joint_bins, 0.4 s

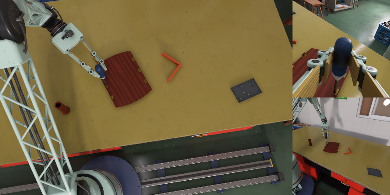R joints -4 45 101 -32 91 -21, 596 -136 203, -67 -58 -46, -66 75 1, 35. Torso joints 25. Base. Camera 107 -308 1235, 30 -3 -95, -14 -99 -1

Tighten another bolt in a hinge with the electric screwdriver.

128 128 129 128 127 129 38 128 128 128 128
